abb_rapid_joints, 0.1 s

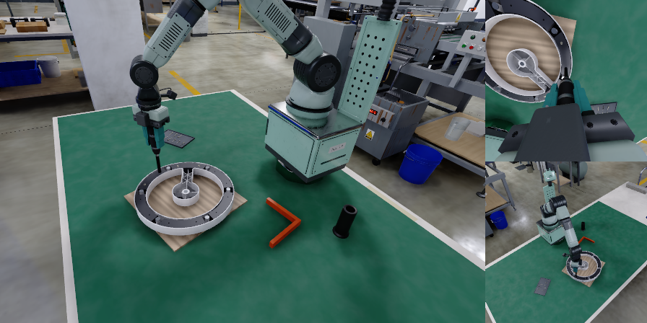R joints 15 45 0 96 1 39 -52, 501 -169 162, 0 0 -100, 58 -81 0, 29. Camera 659 572 616, -45 -68 -58, -85 52 6
MoveAbsJ [15.4,45.1,-0.2,95.6,0.5,39.3,-51.5], vmax, fine, tool0;
g_MoveTo 29.1;

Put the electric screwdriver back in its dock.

MoveAbsJ [15.4,44.9,-0.2,95.8,0.5,39.3,-51.5], vmax, fine, tool0;
g_MoveTo 1.4;
